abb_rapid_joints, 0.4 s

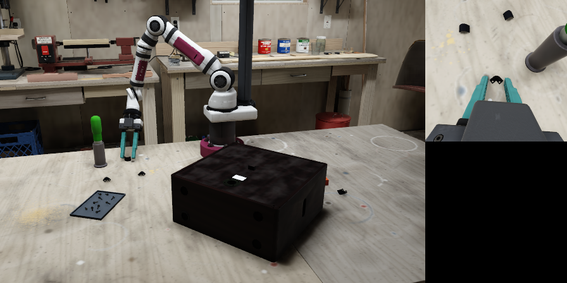R joints 117 46 117 49 47 -165, -25 -358 20, 54 -19 -82, -34 -94 -1, 31. Camera 1333 -389 553, -91 24 -34, 26 97 0
MoveAbsJ [116.6,46.0,116.5,48.8,47.1,-164.7], vmax, fine, tool0;
g_MoveTo 30.9;

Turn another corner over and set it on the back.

MoveAbsJ [116.6,46.0,116.6,48.7,47.1,-164.6], vmax, fine, tool0;
g_MoveTo 0.0;
